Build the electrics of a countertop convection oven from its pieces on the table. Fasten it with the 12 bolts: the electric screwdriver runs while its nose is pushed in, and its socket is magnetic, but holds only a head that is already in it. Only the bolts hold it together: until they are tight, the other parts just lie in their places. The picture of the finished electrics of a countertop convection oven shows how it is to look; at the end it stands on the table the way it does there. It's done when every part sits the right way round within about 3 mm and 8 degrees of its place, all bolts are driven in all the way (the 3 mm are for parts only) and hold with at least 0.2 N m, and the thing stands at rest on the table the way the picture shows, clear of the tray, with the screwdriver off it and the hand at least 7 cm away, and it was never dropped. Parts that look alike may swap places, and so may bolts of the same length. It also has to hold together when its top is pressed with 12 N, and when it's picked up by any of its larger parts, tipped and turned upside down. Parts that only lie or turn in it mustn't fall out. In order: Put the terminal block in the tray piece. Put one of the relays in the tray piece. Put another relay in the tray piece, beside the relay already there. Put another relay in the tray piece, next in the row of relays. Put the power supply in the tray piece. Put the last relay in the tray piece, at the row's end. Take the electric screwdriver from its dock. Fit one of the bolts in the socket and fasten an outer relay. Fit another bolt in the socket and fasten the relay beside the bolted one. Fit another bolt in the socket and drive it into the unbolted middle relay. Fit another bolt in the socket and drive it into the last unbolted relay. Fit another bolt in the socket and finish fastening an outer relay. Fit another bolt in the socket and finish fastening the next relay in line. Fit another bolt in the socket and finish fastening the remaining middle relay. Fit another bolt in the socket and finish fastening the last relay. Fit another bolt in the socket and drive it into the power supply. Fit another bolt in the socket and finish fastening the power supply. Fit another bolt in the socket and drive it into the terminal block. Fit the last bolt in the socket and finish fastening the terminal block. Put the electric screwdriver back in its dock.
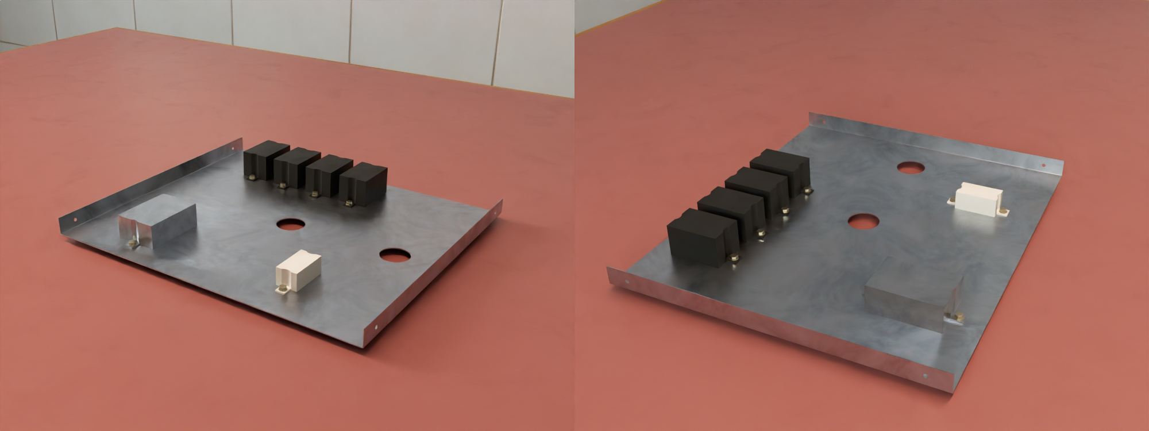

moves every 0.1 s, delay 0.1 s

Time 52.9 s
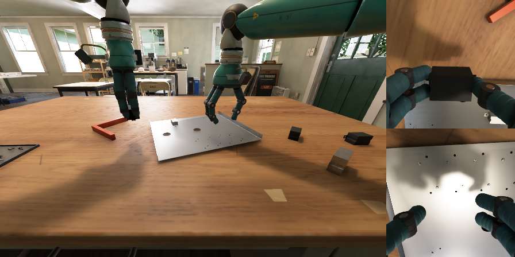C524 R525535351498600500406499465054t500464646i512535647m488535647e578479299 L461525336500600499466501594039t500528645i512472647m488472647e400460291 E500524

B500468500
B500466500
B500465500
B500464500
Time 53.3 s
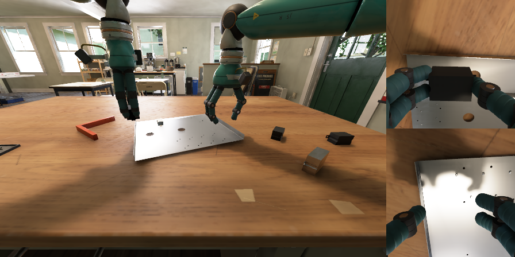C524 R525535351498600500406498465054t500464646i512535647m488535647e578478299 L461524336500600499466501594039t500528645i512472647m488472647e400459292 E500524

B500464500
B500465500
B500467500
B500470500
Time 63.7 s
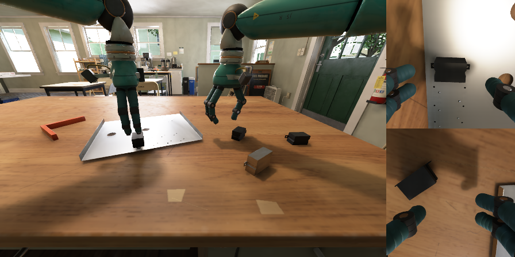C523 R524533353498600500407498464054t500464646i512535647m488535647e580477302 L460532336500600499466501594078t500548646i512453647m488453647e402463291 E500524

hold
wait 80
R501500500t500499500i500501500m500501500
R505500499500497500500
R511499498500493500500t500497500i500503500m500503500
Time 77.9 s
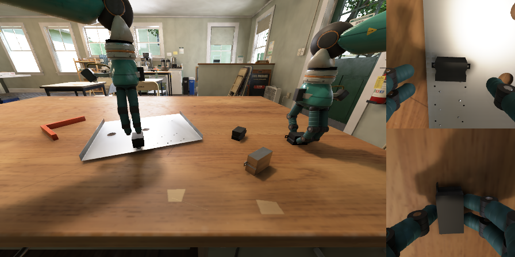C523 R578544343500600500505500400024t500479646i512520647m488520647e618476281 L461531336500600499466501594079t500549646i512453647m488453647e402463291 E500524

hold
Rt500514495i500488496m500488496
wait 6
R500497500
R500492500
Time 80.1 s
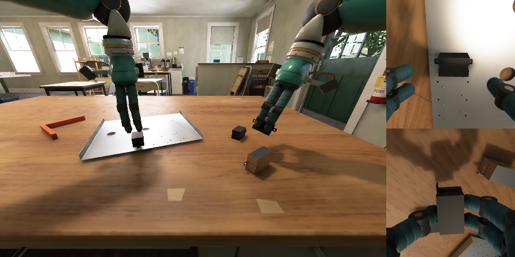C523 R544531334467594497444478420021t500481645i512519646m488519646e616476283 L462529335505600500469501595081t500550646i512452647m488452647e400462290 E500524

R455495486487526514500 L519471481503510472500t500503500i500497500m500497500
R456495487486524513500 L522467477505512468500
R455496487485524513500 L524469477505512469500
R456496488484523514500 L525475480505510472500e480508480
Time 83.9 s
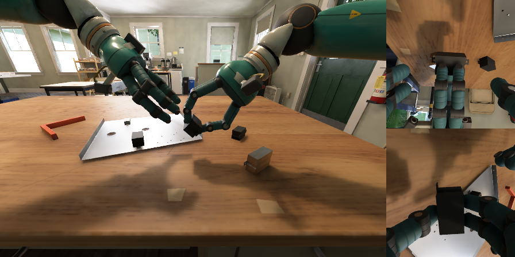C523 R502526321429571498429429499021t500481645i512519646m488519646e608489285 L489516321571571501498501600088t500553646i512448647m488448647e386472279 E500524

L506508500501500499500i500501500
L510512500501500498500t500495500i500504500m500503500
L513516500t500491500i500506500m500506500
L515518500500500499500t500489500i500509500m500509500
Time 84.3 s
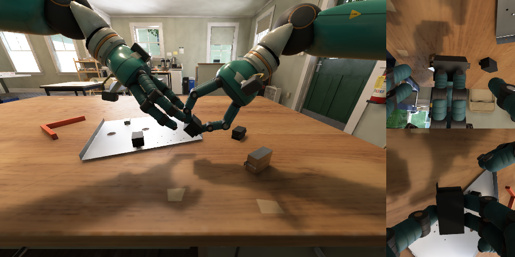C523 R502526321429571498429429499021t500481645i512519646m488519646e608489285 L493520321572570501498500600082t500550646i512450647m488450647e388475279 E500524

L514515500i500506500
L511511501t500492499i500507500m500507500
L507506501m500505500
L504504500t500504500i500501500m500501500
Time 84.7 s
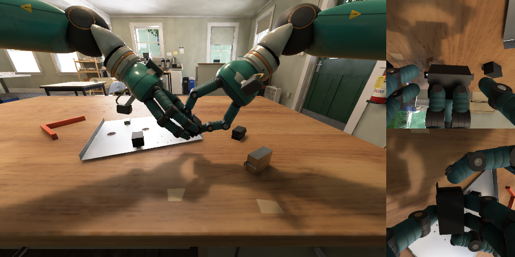C523 R502526321429571498429429499021t500481645i512519646m488519646e608489285 L498526322572569501498500600063t500539645i512459647m488459647e392479282 E500524

Rm500488496 Li500498500m500498500
Lm500498500
L500500500t500499500i500501500m500501500
Lt500489500i500510500m500510500
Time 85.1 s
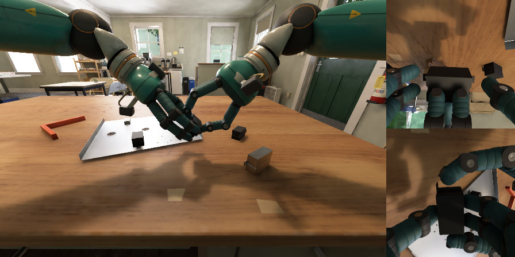C523 R502526322429571498429429499021t500481645i512519646m488519646e608489285 L499527322572569501498500600068t500543645i512458647m488458647e392480283 E500524

Lt500488500i500512500m500512500
Lt500488500i500512500m500512500
Lt500489500i500512500m500512500
Lt500497499i500502499m500502499
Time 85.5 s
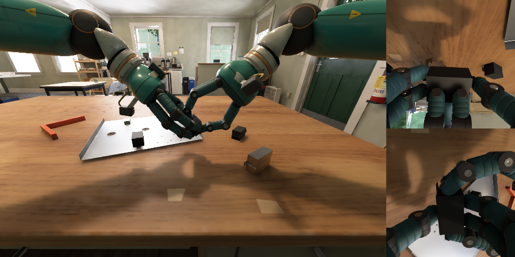C523 R502526322429571498429429499021t500481645i512519646m488519646e608489285 L499527322572569501498500600044t500530646i512470647m488470647e392480283 E500524

Lt500496499i500503499m500503499
R500500499 Lt500492497i500506498m500506498
hold
Lt500491498i500510498m500510498
hold
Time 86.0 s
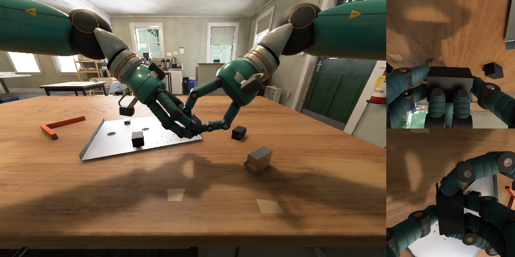C523 R502526322429571498429429499021t500481645i512519646m488519646e608489285 L499527322572569501498500600039t500527645i512471646m488471646e392480283 E500524

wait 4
Rt500508498i500493498m500493498
Rt500501500i500499500m500499500
Rt500499500i500501500m500501500
Rt500498500i500503500m500503500
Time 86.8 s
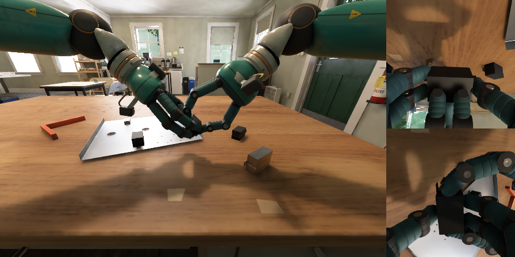C523 R502526322429571498429429499023t500480646i512520647m488520647e608489285 L499527322572569501498500600039t500527645i512471646m488471646e392480283 E500524

Rt500497500i500503500m500503500
Rt500494500i500506500m500506500
Rt500491500i500508500m500508500 Lt500490497
hold
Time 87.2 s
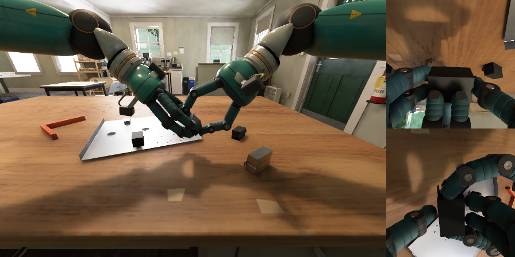C523 R502526321429571498429429499033t500475646i512525647m488525647e609489285 L499527322572569501498500600039t500527645i512472646m488472646e392480283 E500524

hold
Ri500502500m500502500
R501499500t500499500
R503496500i500501500m500501500
R508491500t500498500i500502500m500502500
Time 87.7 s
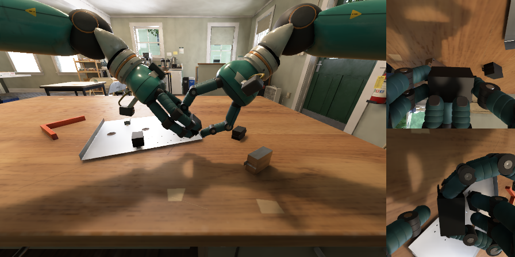C523 R502526321429571498429429499044t500469646i512530647m488530647e609489285 L499527322572569501498500600039t500527645i512472646m488472646e392480283 E500524

R514485500
R518481499t500497500i500503500m500503500
R520481500
R518482502m500502500
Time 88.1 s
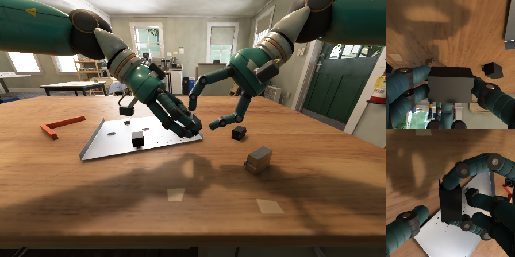C523 R508520321429571499429429499047t500467646i512532647m488532647e613486283 L499527322572569501498500600039t500527645i512472646m488472646e392480283 E500524

R513487501
R507492500
hold
R501500500
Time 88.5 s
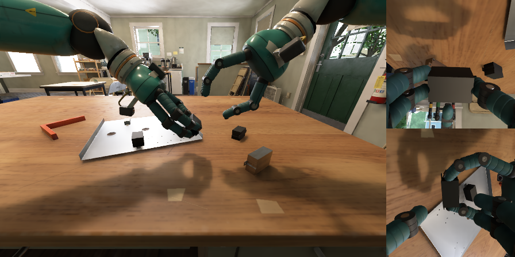C523 R514514322429571499429429499050t500466645i512533647m488533647e617482281 L499527322572569501498500600039t500527645i512472646m488472646e392480283 E500524

R500500500
hold
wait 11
R502500500500500499500 L499500501
R507501498500500497500 L495500503499499503500
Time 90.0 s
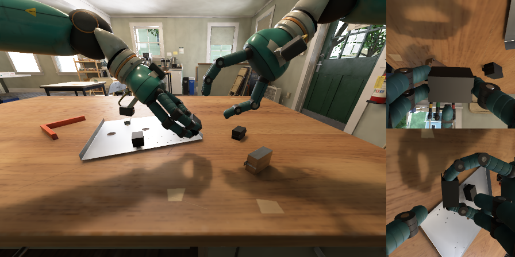C523 R514514322429571498429429499050t500466645i512533647m488533647e617482281 L499527322572569501498500600039t500527645i512472646m488472646e392480283 E500524

R515502497500500494500 L489500506498497508500
R526502496500500491500 L484499512496494514500
R536503494500500488500 L479500517495493520500
R544503493500500485500 L472501522495491525500
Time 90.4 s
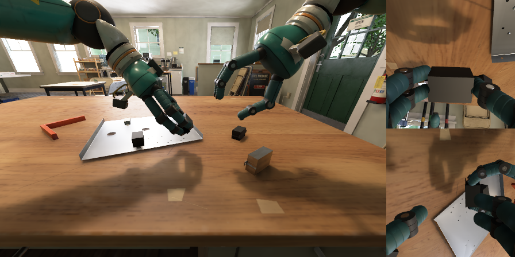C523 R523515321437578499422437499050t500466645i512533647m488533647e619478279 L493527326561579502492504600038t500527645i512472646m488472646e393475284 E500524

R548503493500500483500 L468501524495489528500
R549503493500500483500 L467499522495488529500
R550504492500500482500 L470501520496489527500
R550503493500500482500 L475507518498490524500e526485513
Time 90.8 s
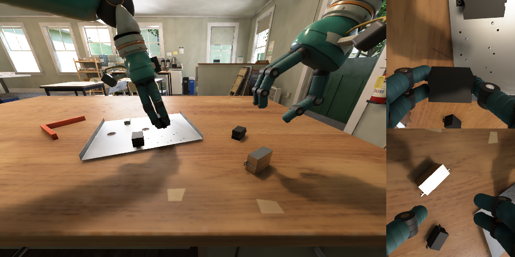C523 R544517318458591499409458498050t500466645i512533647m488533647e626469272 L478528335524597501474505596038t500527645i512472646m488472646e401465291 E500524

R548502495499500482500 L481512514499492518500
R550503494499500482500 L488513510499495512500
R548505493500500483500 L494514505499498506500
R543503493500500485500 L498510502
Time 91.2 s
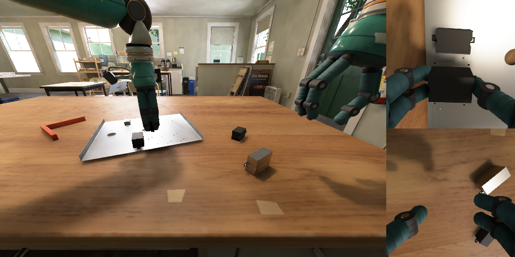C523 R567519315483599499401483499050t500466645i512533647m488533647e631462266 L470533340501600499464501593038t500527645i512472646m488472646e410462295 E500524

R534502494500500488500 L499507500501500501500
R523502496500500491500 L500504500
R514502498500500495500 L500501500500500500500
R506501499 L500500500
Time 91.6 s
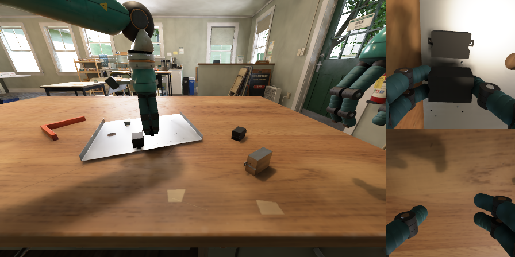C523 R580520313499600500400499498050t500466645i512533647m488533647e634459261 L470536340500600500464500593038t500527645i512472646m488472646e411464296 E500524

R501500500500500499500
R500500500
hold
hold
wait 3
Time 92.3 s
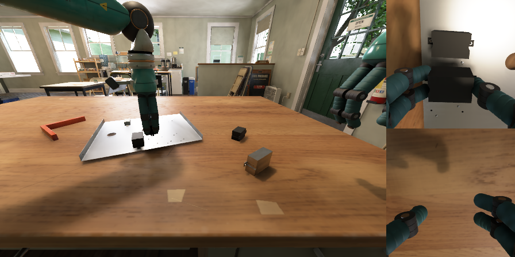C523 R581520313500600500400500498050t500466645i512533647m488533647e634458260 L470536340500600500464500593038t500527645i512472646m488472646e411464296 E500524

hold
hold
hold
Lt500491498
hold
hold
hold
hold
hold
hold
hold
hold
hold
Lt500490497
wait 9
L500501500
L501503500
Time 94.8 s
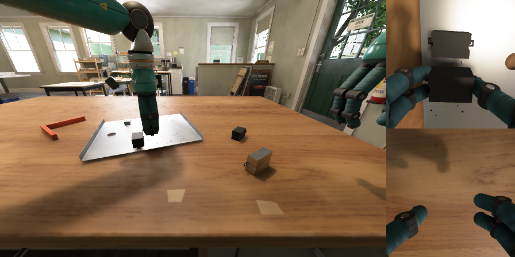C523 R581520313500600500400500498050t500466645i512533647m488533647e634458260 L470536340500600500464500593038t500527645i512472646m488472646e411464296 E500524

L501505500
L500505500500501500500
L500504500
L500504500
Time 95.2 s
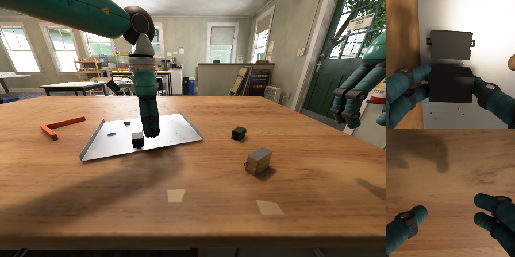C523 R581520313500600500400500498050t500466645i512533647m488533647e634458260 L470538340500600500465500593038t500527645i512472646m488472646e411465296 E500524

L500505500
L500505499
L500505499500501500500
L500505499
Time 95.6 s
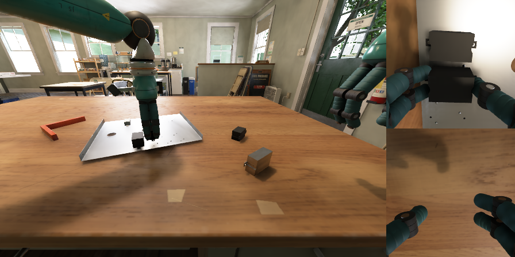C523 R581520313500600500400500498050t500466645i512533647m488533647e634458260 L470540340500600500465500594038t500527645i512472646m488472646e412466296 E500524

L500506500
L500505500
L500504500
L500504500
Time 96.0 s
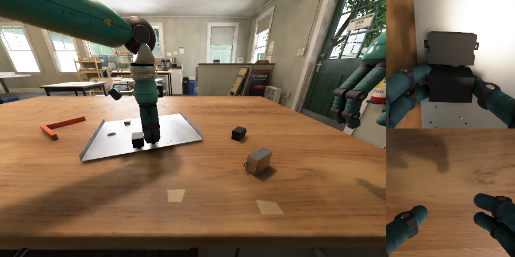C523 R581520313500600500400500498050t500466645i512533647m488533647e634458260 L470542340500600500465500594038t500527645i512472646m488472646e412467296 E500524

L500503500
L500502500
L500502500
L500502500
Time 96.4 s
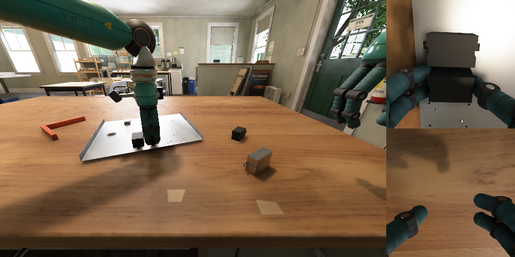C523 R581520313500600500400500498050t500466645i512533647m488533647e634458260 L470544340500600500465500594038t500527645i512472646m488472646e412468296 E500524

L500502501
L500502501
L500503500t500491497i500509498m500508498
L500503500t500492498m500508498
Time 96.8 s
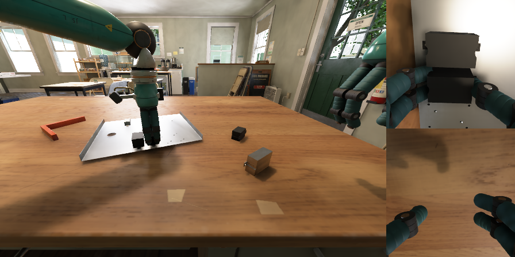C523 R581520313500600500400500498050t500466645i512533647m488533647e634458260 L470544340500600500465500594032t500524644i512474646m488475646e412468296 E500524

Lm500508499
L499504500
L500500500m500507499
hold
Lt500492498
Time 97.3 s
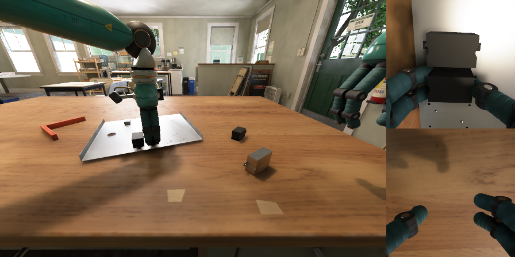C523 R581520313500600500400500498050t500466645i512533647m488533647e634458260 L470544340500600500465500594032t500524644i512475646m488475646e412468296 E500524

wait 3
Li500507499
hold
hold
Lt500495499i500504499m500504499
Lt500499500i500501500m500501500
Lt500501500i500499500m500499500
Lt500503500i500497500m500497500
Lt500504500i500496500m500496500
Lt500508500i500493500m500493500
Lt500509500i500492500m500492500
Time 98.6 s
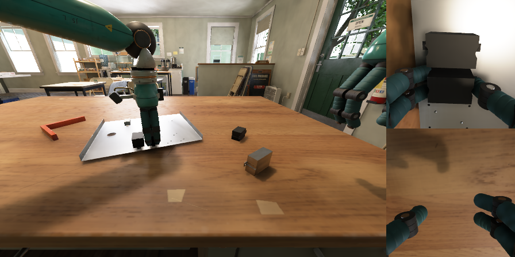C523 R581520313500600500400500498050t500466645i512533647m488533647e634458260 L470544340500600500465500594039t500528644i512471646m488471646e412468296 E500524

Lt500507501
Lt500505501
hold
L500499500t500503500i500497500m500497500
L499496500
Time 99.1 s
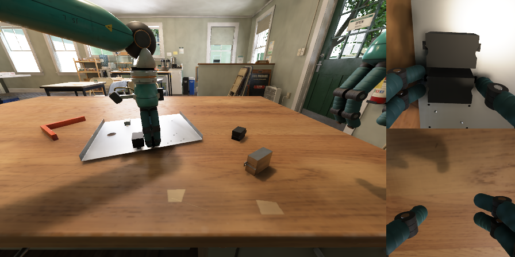C523 R581520313500600500400500498050t500466645i512533647m488533647e634458260 L470544340500600500465500594055t500537645i512465646m488465646e412468296 E500524

L499490500t500506500i500494500m500494500
L501484500
L501480499t500507500i500493500m500493500
L500480499t500506500i500494500m500494500
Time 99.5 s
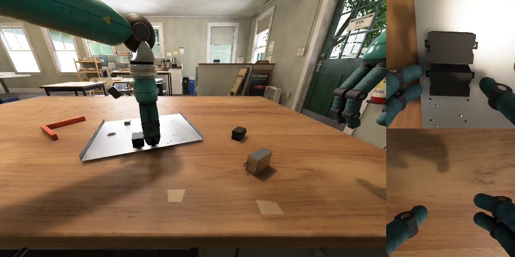C523 R581520313500600500400500498050t500466645i512533647m488533647e634458260 L470540340500600500465500594065t500542645i512460646m488460646e412466296 E500524

L500483499t500506500i500494500m500494500
L501488500500500500500
L501493500t500502500
L500497500
